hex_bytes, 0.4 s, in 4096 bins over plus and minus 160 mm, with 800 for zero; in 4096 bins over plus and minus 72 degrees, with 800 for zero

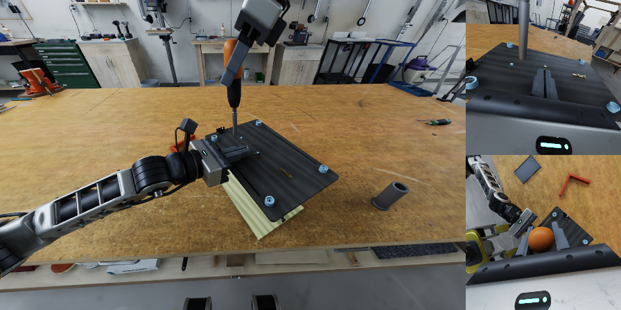R -8 88 330, -47 88 5, 9 0 100, 34. L 27 255 297, 84 16 51, 52 0 -86, 2. Base. Head -2 42. Camera 449, 0 67 74, 100 0 0

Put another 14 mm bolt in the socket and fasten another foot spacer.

6D97366FA72782C994C6D81B8047FC800800800FF2800800800800800
